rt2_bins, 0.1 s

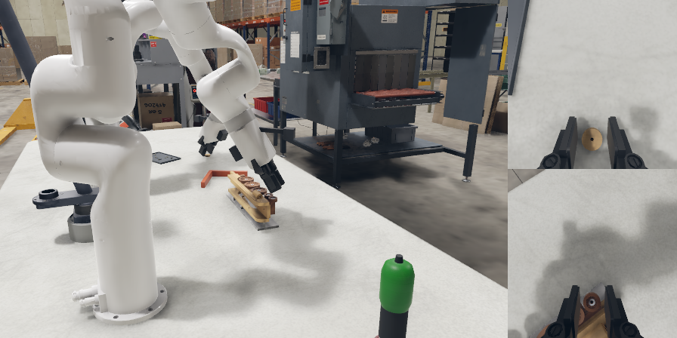R 425 -112 877, 40 -30 -87, -60 -80 0, 26. L 442 596 792, -25 43 -87, 86 50 0, 32. Camera 37 -1019 1201, 34 90 -29, 94 -35 -1

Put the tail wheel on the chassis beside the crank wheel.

0 128 128 128 128 128 128 181 128 128 128 128 128 128 203
